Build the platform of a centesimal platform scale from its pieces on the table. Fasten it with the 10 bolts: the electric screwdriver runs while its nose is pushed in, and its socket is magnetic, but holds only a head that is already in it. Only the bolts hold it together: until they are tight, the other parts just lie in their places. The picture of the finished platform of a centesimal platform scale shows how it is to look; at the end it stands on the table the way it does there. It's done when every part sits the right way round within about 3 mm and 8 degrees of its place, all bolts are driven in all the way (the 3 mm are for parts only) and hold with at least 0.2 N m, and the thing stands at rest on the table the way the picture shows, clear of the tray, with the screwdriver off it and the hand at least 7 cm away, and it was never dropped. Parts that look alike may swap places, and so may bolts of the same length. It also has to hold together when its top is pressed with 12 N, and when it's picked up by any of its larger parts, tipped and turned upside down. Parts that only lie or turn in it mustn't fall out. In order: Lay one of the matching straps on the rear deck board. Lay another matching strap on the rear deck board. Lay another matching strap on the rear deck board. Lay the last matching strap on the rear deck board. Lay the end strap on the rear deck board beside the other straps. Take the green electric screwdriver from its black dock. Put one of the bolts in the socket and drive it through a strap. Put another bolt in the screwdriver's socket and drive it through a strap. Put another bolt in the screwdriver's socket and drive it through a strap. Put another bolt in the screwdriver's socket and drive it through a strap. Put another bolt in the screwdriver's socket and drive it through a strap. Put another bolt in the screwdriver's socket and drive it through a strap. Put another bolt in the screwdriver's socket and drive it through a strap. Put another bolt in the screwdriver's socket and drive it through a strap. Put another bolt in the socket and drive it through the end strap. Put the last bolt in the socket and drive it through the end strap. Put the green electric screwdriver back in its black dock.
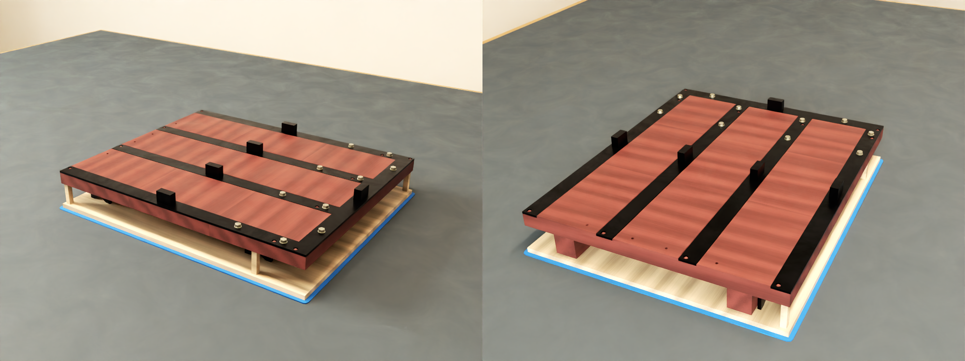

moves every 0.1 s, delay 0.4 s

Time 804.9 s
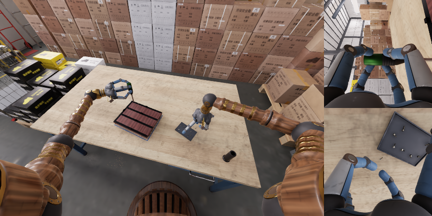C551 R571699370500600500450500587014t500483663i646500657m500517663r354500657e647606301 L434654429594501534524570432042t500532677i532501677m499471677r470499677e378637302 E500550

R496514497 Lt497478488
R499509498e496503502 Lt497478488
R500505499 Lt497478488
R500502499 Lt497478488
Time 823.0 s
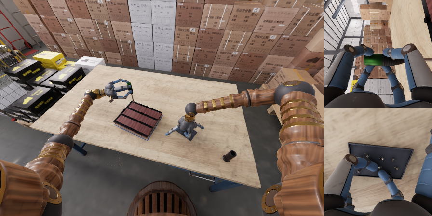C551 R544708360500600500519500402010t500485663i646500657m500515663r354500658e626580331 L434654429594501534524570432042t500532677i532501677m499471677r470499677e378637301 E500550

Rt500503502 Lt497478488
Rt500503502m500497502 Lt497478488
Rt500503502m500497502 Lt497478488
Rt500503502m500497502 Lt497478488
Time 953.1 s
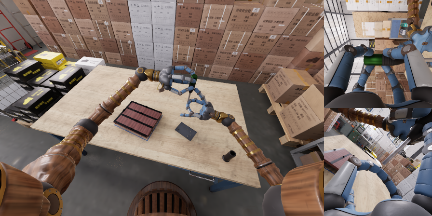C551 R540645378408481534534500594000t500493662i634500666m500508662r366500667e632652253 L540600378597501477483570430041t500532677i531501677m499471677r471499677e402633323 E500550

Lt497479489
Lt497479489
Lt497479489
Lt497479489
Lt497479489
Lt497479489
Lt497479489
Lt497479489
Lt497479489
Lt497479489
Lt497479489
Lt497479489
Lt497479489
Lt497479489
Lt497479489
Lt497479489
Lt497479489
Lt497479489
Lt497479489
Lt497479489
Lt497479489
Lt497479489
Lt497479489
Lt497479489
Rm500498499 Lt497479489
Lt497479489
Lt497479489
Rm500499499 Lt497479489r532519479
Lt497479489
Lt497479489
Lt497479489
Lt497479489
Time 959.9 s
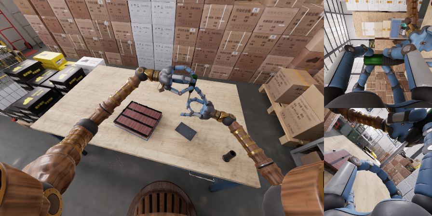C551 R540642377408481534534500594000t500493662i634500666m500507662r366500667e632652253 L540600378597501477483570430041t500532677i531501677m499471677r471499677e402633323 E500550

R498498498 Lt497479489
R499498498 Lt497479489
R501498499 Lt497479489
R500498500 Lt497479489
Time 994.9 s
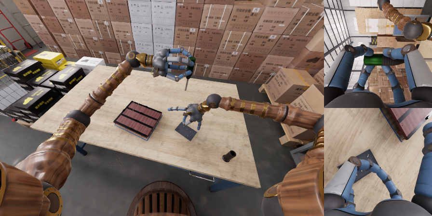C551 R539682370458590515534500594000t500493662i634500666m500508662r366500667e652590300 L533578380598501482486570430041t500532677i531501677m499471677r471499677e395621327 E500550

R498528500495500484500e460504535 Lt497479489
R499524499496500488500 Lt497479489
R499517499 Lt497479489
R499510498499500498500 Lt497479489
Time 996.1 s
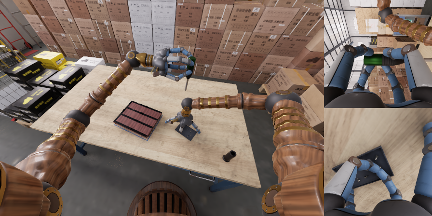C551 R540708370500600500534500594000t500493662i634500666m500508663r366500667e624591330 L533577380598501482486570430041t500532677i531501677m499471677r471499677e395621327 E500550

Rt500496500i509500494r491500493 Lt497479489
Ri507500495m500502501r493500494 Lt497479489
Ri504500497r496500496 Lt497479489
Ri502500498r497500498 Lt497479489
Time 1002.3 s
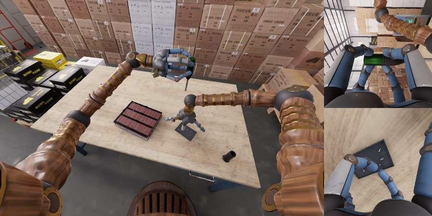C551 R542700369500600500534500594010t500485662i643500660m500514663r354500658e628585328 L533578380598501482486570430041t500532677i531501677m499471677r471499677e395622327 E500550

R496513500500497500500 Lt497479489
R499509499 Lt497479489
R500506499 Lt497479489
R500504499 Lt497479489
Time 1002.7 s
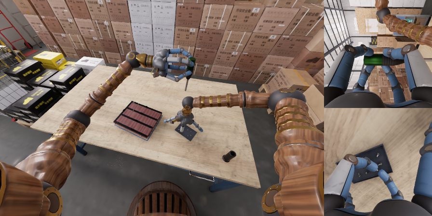C551 R540705370500600500528500596010t500485662i643500660m500515663r354500658e625588330 L533578380598501482486570430041t500532677i531501677m499471677r471499677e395622327 E500550

Lt497479489
R499502499t500499501 Lt497479489
Rt500502501i503500497m500498501 Lt497479489
Rt500504501m500496501 Lt497479489
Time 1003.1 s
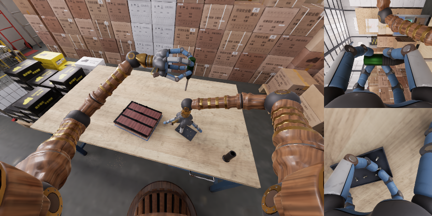C551 R539709370500600500527500596009t500486662i643500660m500514662r354500658e623591330 L533578380598501482486570430041t500532677i531501677m499471677r471499677e395622327 E500550

Lt497479489
Rt500504501m501497501 Lt497479489
Rt500503501m501497501 Lt497479489
Rt500501501m500499501 Lt497479489
Ri502500498m500498499r502500502 Lt497479489
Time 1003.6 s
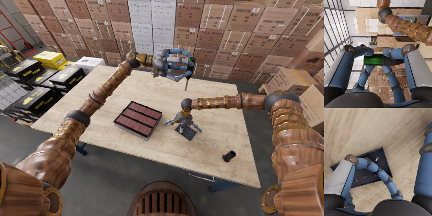C551 R539709370500600500527500596002t500489662i642500661m499511662r354500658e623591330 L533578380598501482486570430041t500532677i531501677m499471677r471499677e396622327 E500550

Ri500500499r504500503 Lt497479489
Rt500501500i499500501r505500504 Lt497479489
R500499498r504500503 Lt497479489
R500497498i501500499r507500505 Lt497479489
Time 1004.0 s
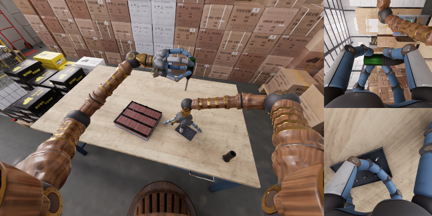C551 R539709370500600500527500596000t500492662i642500661m500509662r354500658e623591330 L533578380598501482486570430041t500532677i531501677m499471677r471499677e396622327 E500550

R500494499 Lt497479489
R499491499r505500504 Lt497479489
R500490499i498500501 Lt497479489
R500490500i497500502 Lt497479489
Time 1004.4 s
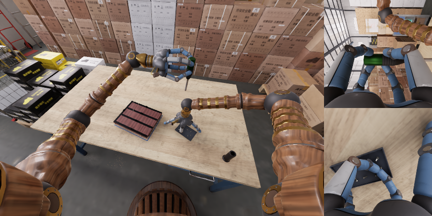C551 R539709370500600500527500596000t500492662i639500664m500509662r359500662e624591330 L533578380598501482486570430041t500532677i531501677m499471677r471499677e396622327 E500550

R500494500i496500503e498495503 Lt497479489
Ri497500502 Lt497479489
Lt497479489
Lt497479489
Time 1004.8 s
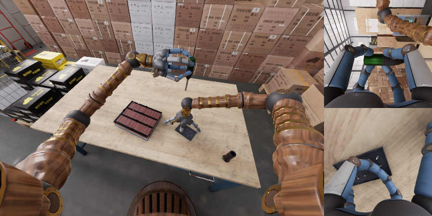C551 R539706370500600500526500596000t500492663i638500664m500509662r365500666e624589330 L533578380598501482486570430041t500532677i531501677m499471677r471499677e395622327 E500550

Lt497479489
Lt497479489
Lt497479489
Lt497479489
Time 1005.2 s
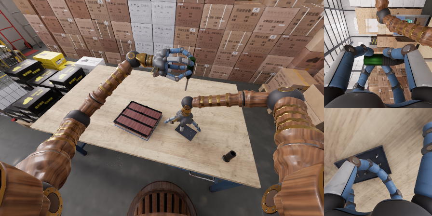C551 R539705370500600500527500596000t500492663i634500667m500509662r365500667e624588330 L533577380598501482486570430041t500532677i531501677m499471677r471499677e395621327 E500550

Lt497479489
Lt497479489
Lt497479489
Lt497479489
Lt497479489
Lt497479489
Lt497479489
Lt497479489
Lt497479489
R500498499t500503497m500494496 Lt497479489
R502493498t500508493i498500501m500487490r502500501 Lt497479489
R505489497t500509492m500485488 Lt497479489
R506488497t500504496i503500498m500492493r498500498 Lt497479489
R505489498t500498500i509500493m500501499r490500493 Lt497479489
R503491498t500493502i513500490m500508502r488500491 Lt497479489
R502494498i509500493r491500492 Lt497479489
Rt500495501i506500496 Lt497479489
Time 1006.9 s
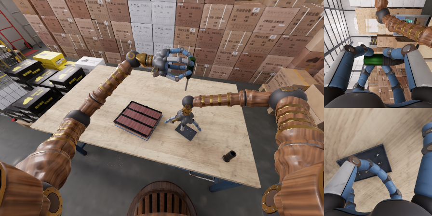C551 R540702369500600500527500596000t500493661i633500667m500507661r367500668e626586330 L533577380598501482486570430041t500532677i531501677m499471677r471499677e395621327 E500550

Rr496500496 Lt497479489
R500499499r497500497 Lt497479489
Rr497500497 Lt497479489
Rr497500497 Lt497479489
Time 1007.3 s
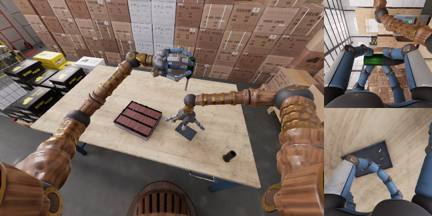C551 R542699369500600500527500596008t500486663i645500658m500513662r357500661e628584328 L533577380598501482486570430041t500532677i531501677m499471677r471499677e395621327 E500550

Ri502500498r497500497 Lt497479489
Rr497500497 Lt497479489
Rr494500495 Lt497479489
Lt497479489
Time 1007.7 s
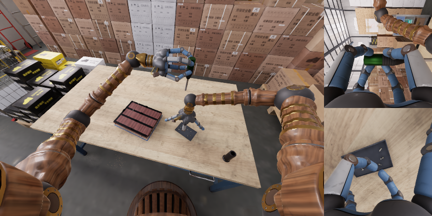C551 R542699369500600500527500596010t500485663i644500659m500515663r360500663e628584328 L533577380598501482486570430041t500532677i531501677m499471677r471499677e395621327 E500550

Rr492500493 Lt497479489
Rr497500497 Lt497479489
Lt497479489
Lt497479489
Lt497479489
Lt497479489
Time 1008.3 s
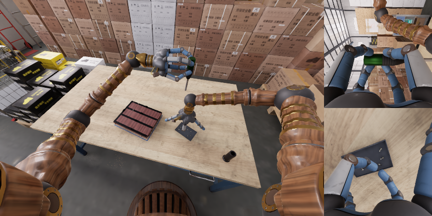C551 R542699369500600500527500596010t500485663i644500659m500515663r355500658e628584328 L533577380598501482486570430041t500532677i531501677m499471677r471499677e395621327 E500550

Lt497479489
Lt497479489
Lt497479489
Lt497479489
Lt497479489
Lt497479489
Lt497479489
Lt497479489
Lt497479489
Lt497479489
Lt497479489
Lt497479489
Lt497479489
Lt497479489
Lt497479489
Lt497479489
Lt497479489
Lt497479489
Lt497479489
Lt497479489
Lt497479489
Lt497479489
Lt497479489
Lt497479489
Lt497479489
Lt497479489
Lt497479489
Lt497479489
Lt497479489
Lt497479489
Lt497479489
Lt497479489
R497504500500501500500 Lt497479489
R493512501500503500500 Lt497479489
R491517501500503500500e488513506 Lt497479489
R492517500501503500500 Lt497479489
R494513500501502500500 Lt497479489
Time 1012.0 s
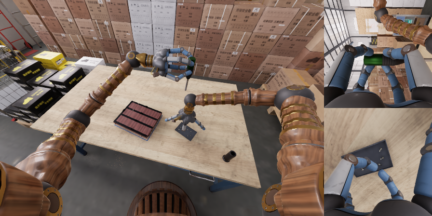C551 R542699369500600500527500596010t500485663i644500659m500515663r354500658e628584328 L533577380598501482486570430041t500532677i531501677m499471677r471499677e395621327 E500550

R497509499 Lt497479489
R499507499 Lt497479489
R500506499 Lt497479489
Lt497479489
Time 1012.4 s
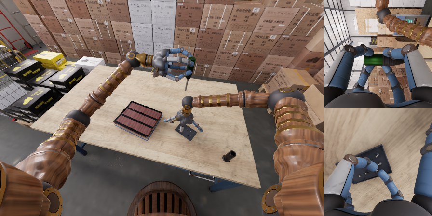C551 R539705370500600500531500595010t500485663i644500659m500515663r354500658e624589330 L533578380598501482486570430041t500532677i531501677m499471677r471499677e395621327 E500550

R500502499 Lt497479489
Rt500503501i502500498m500497501 Lt497479489
Rt500504501m500496501 Lt497479489
Rt500504501 Lt497479489
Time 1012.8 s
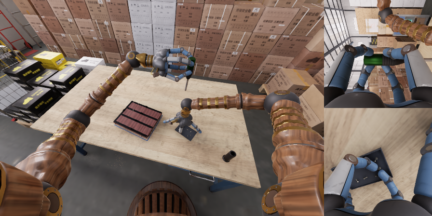C551 R539709370500600500531500595010t500485662i644500659m500514662r354500658e623592330 L533578380598501482486570430041t500532677i531501677m499471677r471499677e395621327 E500550

Rt500504501m500496501 Lt497479489
Rt500504501m500496501 Lt497479489
Rt500499500m501500500 Lt497479489
Rt500500499i500500499m500499499r504500503 Lt497479489
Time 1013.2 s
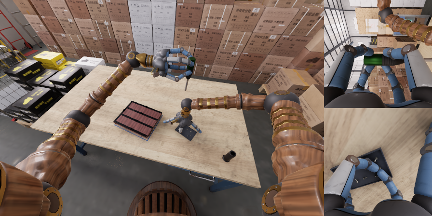C551 R539709370500600500531500595000t500490662i643500660m500510662r354500658e623592330 L533578380598501482486570430041t500532677i531501677m499471677r471499677e396622327 E500550

Ri499500501r507500506 Lt497479489
R499500498t500501501i498500501r507500506 Lt497479489
R499498498r506500505 Lt497479489
R499495498i499500500r505500504 Lt497479489
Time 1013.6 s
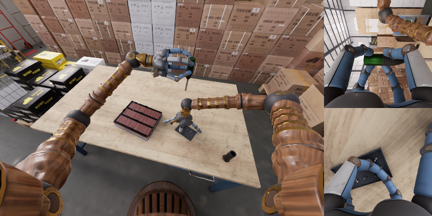C551 R539709370500600500531500595000t500492661i642500661m500508661r355500658e623592330 L533578380598501482486570430041t500532677i531501677m499471677r471499677e396622327 E500550

R499492499i495500504m500498499 Lt497479489
R500491499r503500502 Lt497479489
R500491499e498493503 Lt497479489
R500491499 Lt497479489
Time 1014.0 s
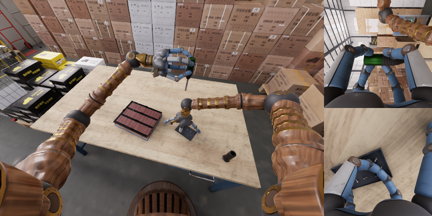C551 R539709370500600500531500595000t500493662i640500663m500508662r362500664e623592330 L533578380598501482486570430041t500532677i531501677m499471677r471499677e395621327 E500550

Rt500501499 Lt497479489
Ri499500500 Lt497479489
Lt497479489
Lt497479489
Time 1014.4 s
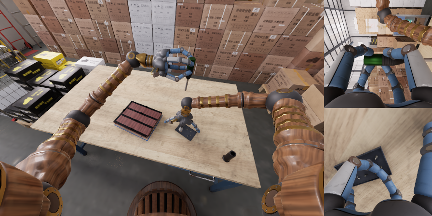C551 R539705370500600501531500595000t500493662i635500666m500508662r366500667e624590330 L533578380598501482486570430041t500532677i531501677m499471677r471499677e395622327 E500550

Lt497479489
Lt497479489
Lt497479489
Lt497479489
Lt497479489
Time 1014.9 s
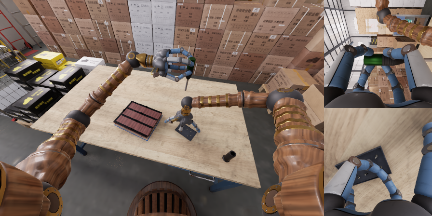C551 R539705370500600500531500595000t500493662i634500667m500508662r366500667e624589330 L533578380598501482486570430041t500532677i531501677m499471677r471499677e395622327 E500550

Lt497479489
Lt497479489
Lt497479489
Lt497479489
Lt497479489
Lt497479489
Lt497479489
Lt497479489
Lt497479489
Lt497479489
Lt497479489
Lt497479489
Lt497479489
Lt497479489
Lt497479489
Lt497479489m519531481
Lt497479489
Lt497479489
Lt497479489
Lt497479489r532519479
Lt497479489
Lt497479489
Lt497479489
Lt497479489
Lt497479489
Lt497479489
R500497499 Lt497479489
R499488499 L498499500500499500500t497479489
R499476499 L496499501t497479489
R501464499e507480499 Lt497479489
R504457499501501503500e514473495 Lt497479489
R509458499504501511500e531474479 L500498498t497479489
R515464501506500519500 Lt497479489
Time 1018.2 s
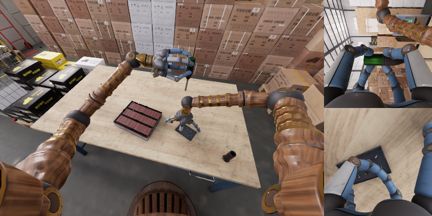C551 R538703370500600500531500595000t500493662i634500667m500508662r366500667e624588330 L533578380598501482487570430041t500532677i531501677m499471677r471499677e395622327 E500550

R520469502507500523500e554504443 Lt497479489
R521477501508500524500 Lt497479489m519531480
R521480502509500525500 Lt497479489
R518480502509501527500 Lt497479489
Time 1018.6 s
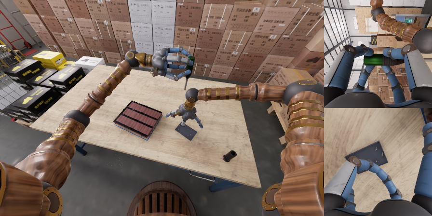C551 R540685370492600504532499595000t500493662i634500667m500507662r366500667e634576325 L532577380598501483487570430041t500532677i531501677m499471677r471499677e395621327 E500550

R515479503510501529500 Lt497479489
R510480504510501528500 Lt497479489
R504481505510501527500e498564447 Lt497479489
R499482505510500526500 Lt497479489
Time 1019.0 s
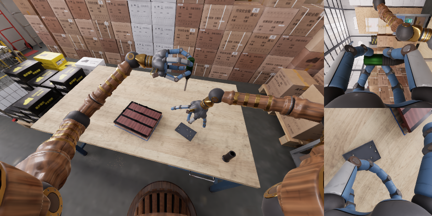C551 R547675371459590515532499595000t500493662i634500667m500507662r366500667e655583299 L532578381598501483487570430041t500532677i531501677m499471677r471499677e395622327 E500550

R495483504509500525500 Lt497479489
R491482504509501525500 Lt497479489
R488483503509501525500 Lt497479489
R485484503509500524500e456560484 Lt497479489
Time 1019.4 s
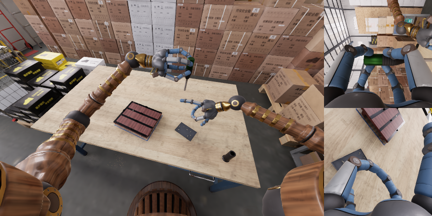C551 R551664374427563526533500594000t500493662i634500667m500507662r366500667e661605271 L532578381598501483487570430041t500532677i531501677m499471677r471499677e394622327 E500550

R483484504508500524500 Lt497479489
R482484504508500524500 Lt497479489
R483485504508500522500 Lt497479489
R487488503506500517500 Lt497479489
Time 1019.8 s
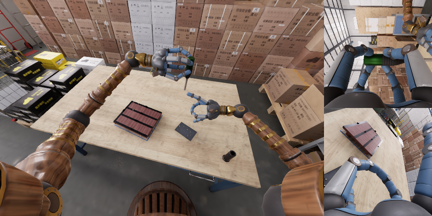C551 R547654376409524533534499594000t500493662i634500667m500507662r366500667e644639254 L532577381598501483487570430041t500532677i531501677m499471677r471499677e395621327 E500550

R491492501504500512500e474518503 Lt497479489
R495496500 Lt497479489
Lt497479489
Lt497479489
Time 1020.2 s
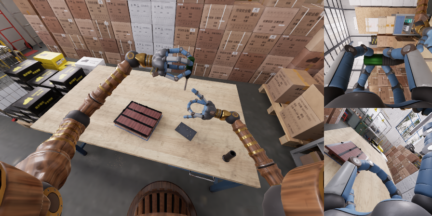C551 R541647378406492533533500594000t500493662i634500667m500507662r366500667e628655252 L532578381598501483487570430041t500532677i531501677m499471677r471499677e395622327 E500550

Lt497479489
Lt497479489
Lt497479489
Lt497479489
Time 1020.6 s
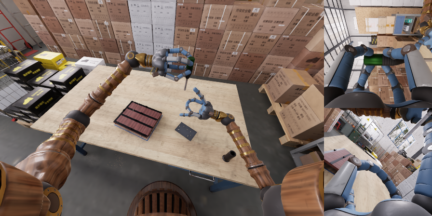C551 R539645378407481533533500594000t500493662i634500667m500507662r366500667e622660252 L532578381598501483487570430041t500532677i531501677m499471677r471499677e395622327 E500550

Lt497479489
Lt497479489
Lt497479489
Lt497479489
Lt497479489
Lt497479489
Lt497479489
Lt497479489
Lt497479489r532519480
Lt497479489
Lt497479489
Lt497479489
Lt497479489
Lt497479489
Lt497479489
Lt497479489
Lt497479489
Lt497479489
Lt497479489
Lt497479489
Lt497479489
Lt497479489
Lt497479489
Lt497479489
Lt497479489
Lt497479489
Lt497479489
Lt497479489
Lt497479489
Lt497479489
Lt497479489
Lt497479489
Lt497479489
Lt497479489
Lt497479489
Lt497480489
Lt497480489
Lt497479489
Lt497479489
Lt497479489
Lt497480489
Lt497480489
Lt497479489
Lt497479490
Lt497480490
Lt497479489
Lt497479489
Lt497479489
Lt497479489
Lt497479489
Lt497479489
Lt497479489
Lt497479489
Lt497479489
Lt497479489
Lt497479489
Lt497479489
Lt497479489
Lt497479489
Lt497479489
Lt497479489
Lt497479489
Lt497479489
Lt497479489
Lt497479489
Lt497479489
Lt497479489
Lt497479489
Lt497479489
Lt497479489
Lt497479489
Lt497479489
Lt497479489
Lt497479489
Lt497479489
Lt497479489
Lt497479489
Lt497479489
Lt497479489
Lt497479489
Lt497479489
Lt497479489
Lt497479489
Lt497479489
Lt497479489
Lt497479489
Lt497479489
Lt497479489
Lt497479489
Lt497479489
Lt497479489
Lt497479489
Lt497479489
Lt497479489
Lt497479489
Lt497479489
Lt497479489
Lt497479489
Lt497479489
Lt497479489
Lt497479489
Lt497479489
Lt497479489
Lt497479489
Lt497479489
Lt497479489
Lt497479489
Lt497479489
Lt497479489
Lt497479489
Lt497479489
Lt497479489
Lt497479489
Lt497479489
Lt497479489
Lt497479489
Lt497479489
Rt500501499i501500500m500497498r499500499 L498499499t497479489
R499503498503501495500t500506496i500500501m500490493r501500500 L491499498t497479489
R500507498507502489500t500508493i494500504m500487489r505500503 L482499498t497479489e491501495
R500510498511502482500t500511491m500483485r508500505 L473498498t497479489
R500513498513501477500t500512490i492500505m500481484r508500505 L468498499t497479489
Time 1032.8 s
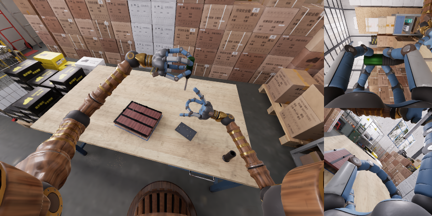C551 R539645378407481533533500594000t500493662i634500667m500507662r366500667e622660252 L532578381598501483487570430041t500532677i531501677m499471677r471499677e395622327 E500550

R501516497514499474500i492500505r508500505e528477509 L469499499t497479489e487502490
R502517497515498473500t500512489i492500504m500481482r507500504 L474499500t497479489
R501518497515496473500t500509492i500500499m500486487r499500500e528472514 L480498499t497479489
R500519497515494473500t500502497i514500491m500495495r486500491 L486498499t497479489
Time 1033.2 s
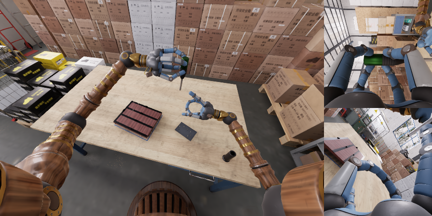C551 R539649378406496534534481592000t500495661i629500670m500505661r371500670e626657252 L523577381599501483487570430041t500532677i531501677m499471677r471499677e391622324 E500550

R501519497515492473500t500494501i520500487m500506501r481500487 L492498499t497479489
R500518497514491473500t500496502i519500487m500505502r484500489e524467524 Lt497479489
R500518497513490474500t500494502i511500491m500507503r489500491 Lt497479489
R501517497512488474500r494500495 Lt497479489
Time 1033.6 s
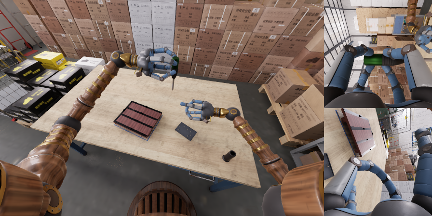C551 R540659377409526532515449585000t500494661i623500673m500505661r376500673e637647256 L513577381599501483487570430041t500532677i531501677m499471677r471499677e386624320 E500550

R501517497511486474500t500496501m500504501e515463536 Lt497479489
R500517497510485474500t500498500r495500496 Lt497479489
R499518498508483475500t500498500m500502500 Lt497479489
R499519499507482475500m500502500r497500497 Lt497479489
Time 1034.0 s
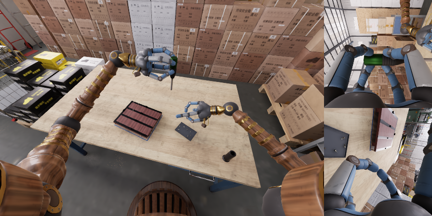C551 R541669376421554528479433571003t500488663i644500659m500511663r357500660e647634264 L512577381598501483487570430041t500532677i531501677m499471677r471499677e385624320 E500550

R499519498506481476500t500499500 Lt497479489
R499518498505480476500t500499500m500502500e490467549 Lt497479489
R499518498504479477500 Lt497479489
R499519497502478478500 Lt497479489
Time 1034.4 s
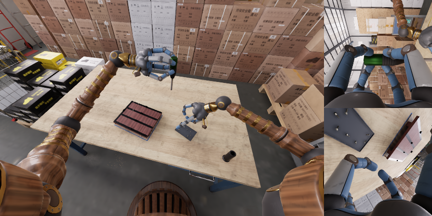C551 R542678376440577521439439550010t500485663i646500658m500514663r354500657e652619280 L512577381598501483487570430041t500532677i531501677m499471677r471499677e385624320 E500550

R499519498500478478500 Lt497479489
R499519498498478479500e468475550 Lt497479489
R498516498497480482500 Lt497479489
R498513499497484485500 Lt497479489
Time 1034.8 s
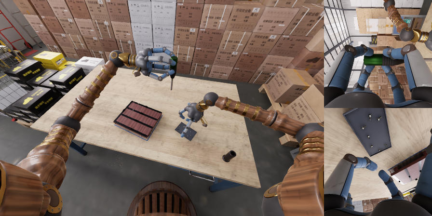C551 R543687375465593512409463521013t500484663i646500658m500516663r354500657e648605299 L512577381598501483487570430041t500532677i531501677m499471677r471499677e385624320 E500550

R498510499498488489500 Lt497479489
R499506498498492493500 Lt497479489
R500502498499496496500 Lt497479489
R500500499 L500499498t497479489
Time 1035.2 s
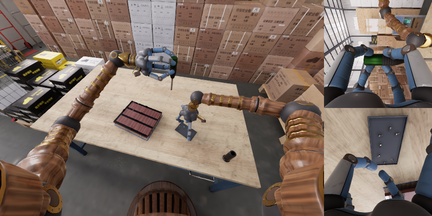C551 R544696374493600502401494488013t500484663i646500658m500516663r354500657e633594321 L512577381598501483487570430041t500532677i531501677m499471677r471499677e385623319 E500550

Lt497479489
Lt497479489
Lt497479489
Lt497479489
